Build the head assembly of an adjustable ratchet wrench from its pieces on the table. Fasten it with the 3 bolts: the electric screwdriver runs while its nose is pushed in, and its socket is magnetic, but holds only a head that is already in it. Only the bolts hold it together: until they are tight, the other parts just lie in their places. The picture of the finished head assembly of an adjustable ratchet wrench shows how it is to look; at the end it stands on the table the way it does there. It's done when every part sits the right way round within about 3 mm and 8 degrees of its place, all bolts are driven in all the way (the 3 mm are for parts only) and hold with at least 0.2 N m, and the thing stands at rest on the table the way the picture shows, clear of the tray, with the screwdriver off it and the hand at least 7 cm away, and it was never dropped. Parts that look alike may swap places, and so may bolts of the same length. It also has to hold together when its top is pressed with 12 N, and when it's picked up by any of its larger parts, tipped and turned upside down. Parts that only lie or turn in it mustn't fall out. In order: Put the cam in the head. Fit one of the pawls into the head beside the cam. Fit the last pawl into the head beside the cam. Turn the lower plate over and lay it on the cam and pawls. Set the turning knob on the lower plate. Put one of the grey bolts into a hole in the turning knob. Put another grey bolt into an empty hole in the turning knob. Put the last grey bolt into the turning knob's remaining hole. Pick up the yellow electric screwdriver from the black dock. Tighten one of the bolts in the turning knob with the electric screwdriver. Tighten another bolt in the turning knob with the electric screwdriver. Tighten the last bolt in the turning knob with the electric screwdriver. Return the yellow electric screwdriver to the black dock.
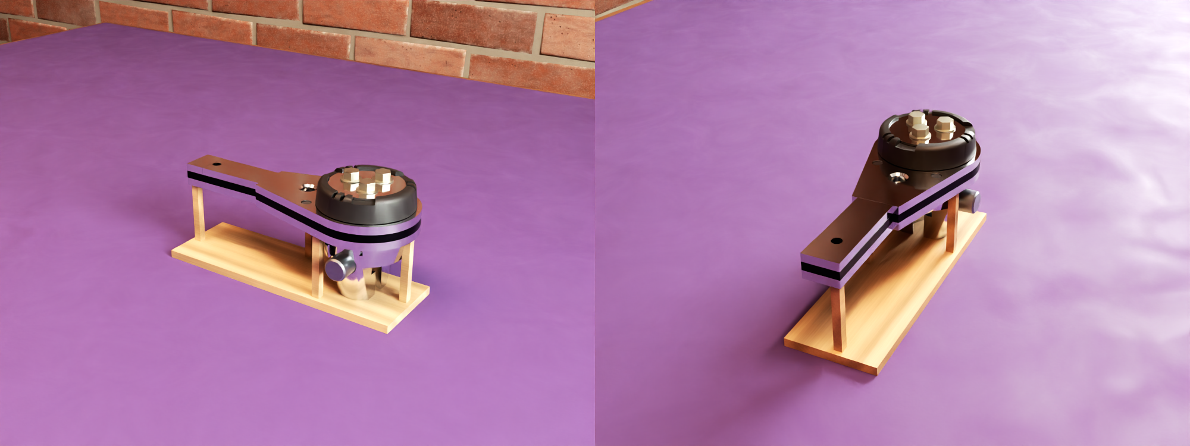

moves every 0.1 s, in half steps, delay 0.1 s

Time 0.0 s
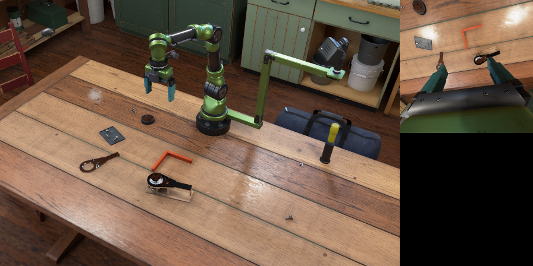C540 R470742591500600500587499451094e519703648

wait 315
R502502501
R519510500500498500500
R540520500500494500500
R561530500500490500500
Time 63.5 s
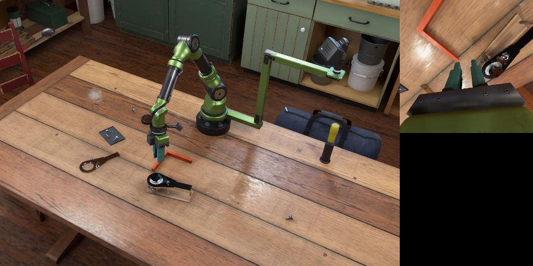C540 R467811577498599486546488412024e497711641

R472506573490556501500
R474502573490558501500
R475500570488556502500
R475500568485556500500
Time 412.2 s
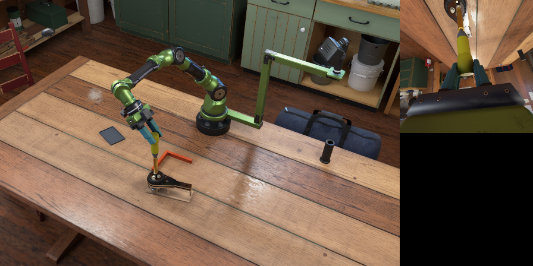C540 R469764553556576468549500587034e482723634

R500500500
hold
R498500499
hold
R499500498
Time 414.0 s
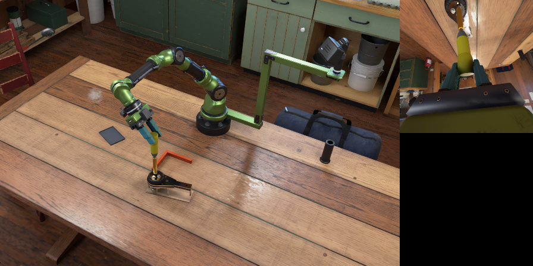C540 R469765553556576468549500587034e482723634

hold
hold
R500506500
hold
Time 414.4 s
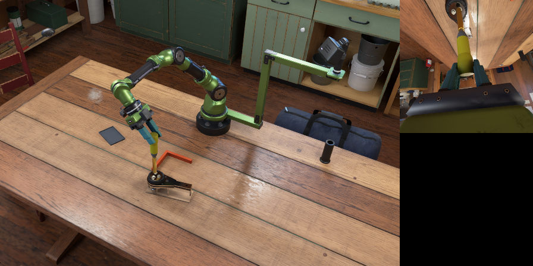C540 R469765553556577468549500587034e482723634

hold
R500504500
R500500500
R503498497
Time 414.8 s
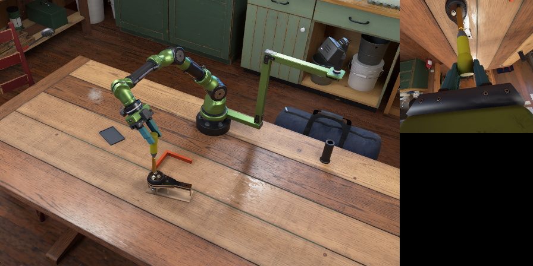C540 R469765553556577469549500587034e482723634

R501498498
hold
R500498500
R499498498
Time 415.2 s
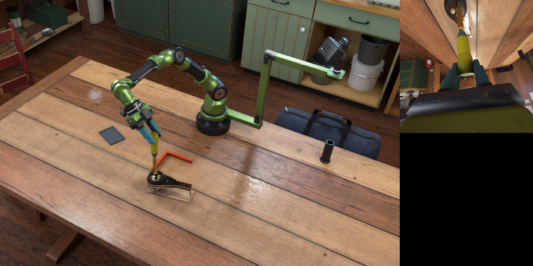C540 R469764553556576469549500587034e482723634

R501498496
R503500497
R504500501
R503500503
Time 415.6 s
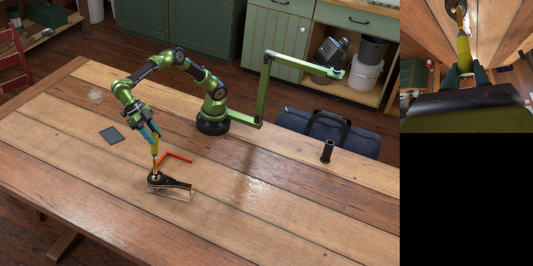C540 R469764552556577468549500587034e482723634

R502500506
R499502504
R497502503
R494502502
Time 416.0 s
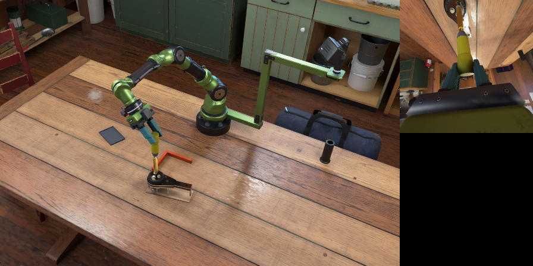C540 R469764553556576468549500587034e482722634

R494502500
R495502497
R499504496
hold
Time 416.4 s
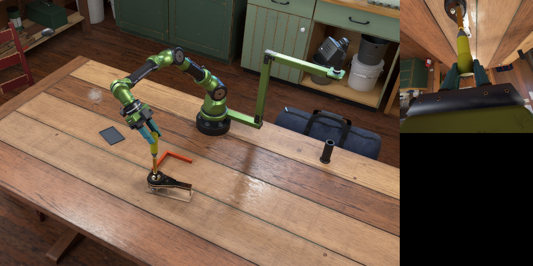C540 R469764553557576468549500587034e482723634

R502504499
R502500499
R502500499
R499500498
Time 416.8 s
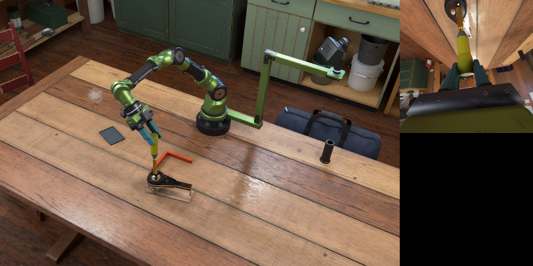C540 R469766553556576468549500587034e482723634

hold
hold
hold
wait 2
R498504501
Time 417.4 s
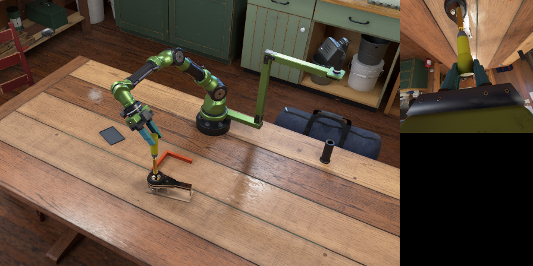C540 R469766552556576469549499587034e482723634

R498506501
R498508501
R500508500
R500508500
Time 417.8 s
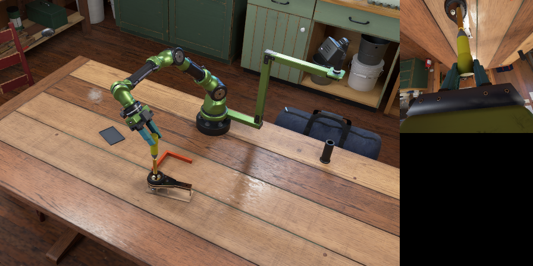C540 R469766553557576469549499587034e482723634

hold
hold
hold
R500508500
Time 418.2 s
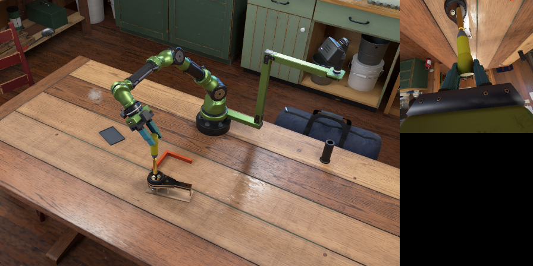C540 R469766553556576468549500587034e482723634

hold
R500508500
hold
R500508500
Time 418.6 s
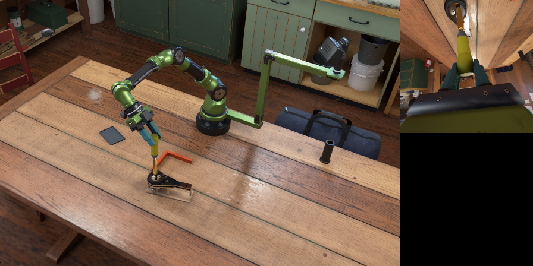C540 R469767553556576468549500587034e482723634

R500510500
hold
hold
R498508501
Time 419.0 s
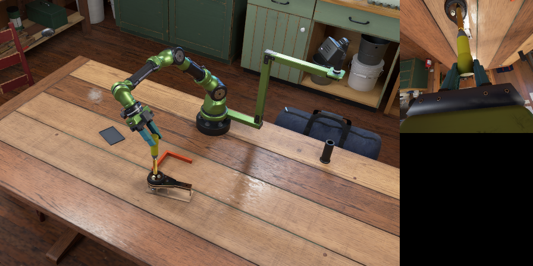C540 R469767553556576468549500587034e482723634

hold
R498510501
hold
hold
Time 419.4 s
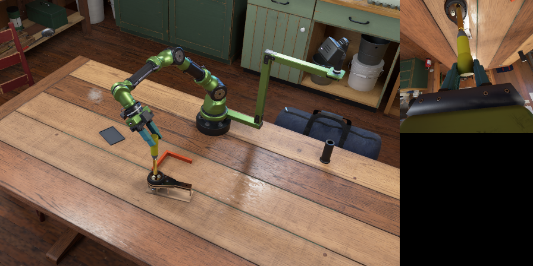C540 R469767553556576468549500587034e482723634

hold
hold
hold
hold
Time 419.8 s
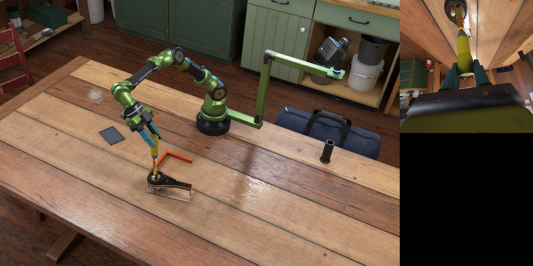C540 R469767553557576469549500587034e482723634

hold
hold
hold
hold
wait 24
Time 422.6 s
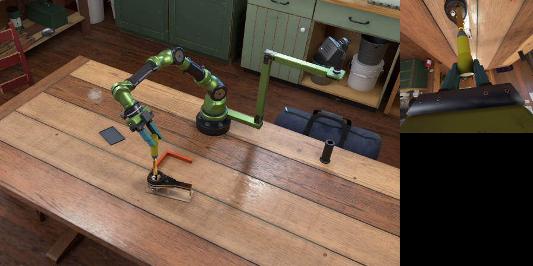C540 R469767553556576468549500587034e482723634

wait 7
R500504500
R500490500
R504474499
R522462491501496502500
R547460482499490504500
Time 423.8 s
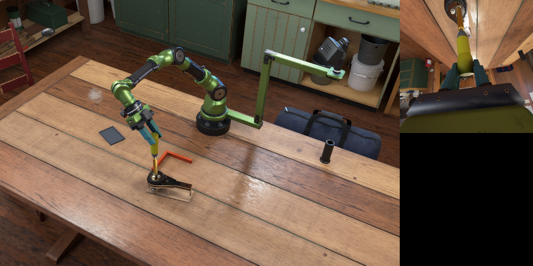C540 R471763552556577469548500588034e483722633

R569466473500486506500
R582470467500484508500
R587476463500482506500
R590482464502482506500
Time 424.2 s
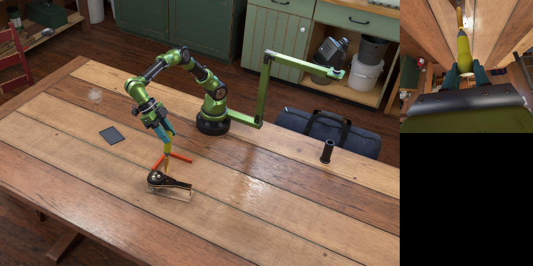C540 R487757545555580476537502593034e489720628

R594484471502482506500
R598484479500480506500
R600486484500480506500
R601488488502480506500
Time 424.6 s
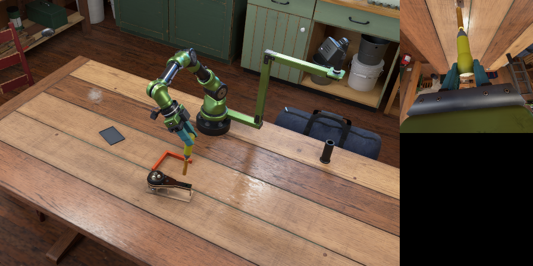C540 R506754540554582484525503597034e495719624

R600490492501480504500
R600490499501480504500
R600494505501480504500
R600496511501480504500
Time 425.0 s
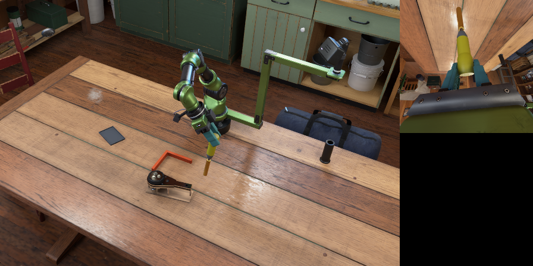C540 R530752540553585494508502600034e504717619

R600498513501480502500
R600496513501478502500
R599498518501480502500
R601498522502480501500
